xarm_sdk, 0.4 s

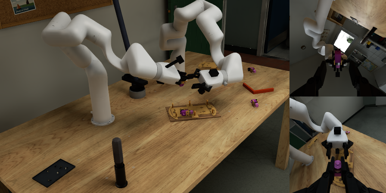R 420 -108 263, 24 89 -39, 79 -42 -46, 14. L 432 -28 213, -42 -90 9, 79 -41 -46, 56. Camera 1227 -1187 815, -63 64 -44, 73 68 -6
right.set_servo_cartesian([420.5, -107.6, 262.9, -130.2, -53.1, 18.7])
right.set_gripper_position(137)
left.set_servo_cartesian([431.9, -28.1, 212.7, -79.1, 61.8, 164.8])
left.set_gripper_position(532)

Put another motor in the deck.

right.set_servo_cartesian([420.5, -107.6, 263.1, -130.2, -53.1, 18.7])
right.set_gripper_position(3)
left.set_servo_cartesian([420.7, -54.1, 215.6, -80.5, 62.1, 163.1])
